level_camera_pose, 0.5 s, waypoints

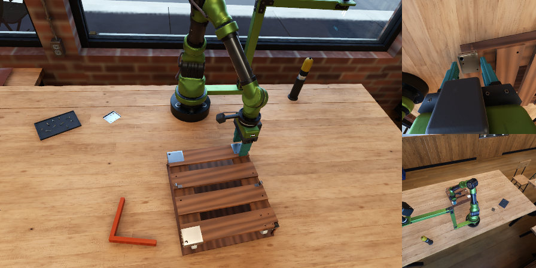R 196 690 577, 0 100 0, 23 0 -97, 53. Camera 778, 6 74 67, 100 -8 0
R549673394500600500523500403053

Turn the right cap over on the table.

R542664393500600500509500400052
